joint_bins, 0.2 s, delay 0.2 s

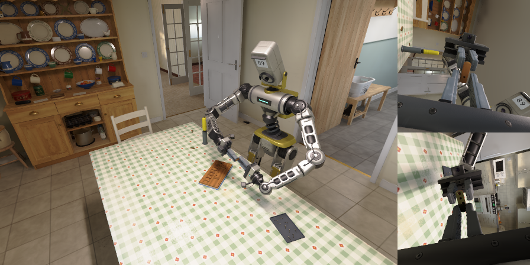R joints 57 22 -75 87 -66 35 -149, 444 121 216, -1 94 -34, 0 34 94, 11. L joints 37 47 -68 73 1 78 -36, 419 139 209, 1 -94 35, 0 35 94, 19. Torso joints 456. Base. Camera 1137 885 936, -46 -76 -47, -84 54 -5

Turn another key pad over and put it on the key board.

128 128 128 128 128 128 128 1 128 128 128 128 128 128 128 1 128 128 128 128
